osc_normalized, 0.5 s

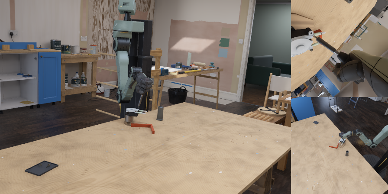R 450 512 239, 94 34 -6, -34 90 -26, 0, tips 44 75 123, 27 47 79, 7 47 79, -13 44 72. Base. Camera 1903 1707 615, -77 -60 -22, -63 77 7

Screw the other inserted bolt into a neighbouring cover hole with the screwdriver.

[-0.002, 0.007, -0.025, -0.006, -0.007, -0.015, 1.00, 0.000, 0.000, 0.000, -0.006, 0.004, 0.000, 0.000, 0.000, 0.000, -0.001, 0.006, 0.002, 0.000, 0.000, 0.000]
